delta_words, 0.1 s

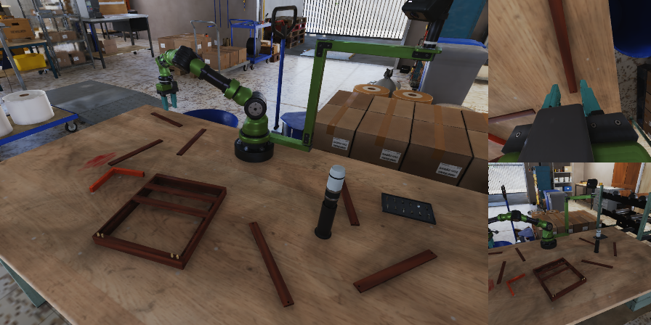R -374 494 1282, 0 100 0, 66 0 75, 40. Camera 586, 0 54 84, 100 -1 0

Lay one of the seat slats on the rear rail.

R down 31 near 1 tipaway 0 close 3
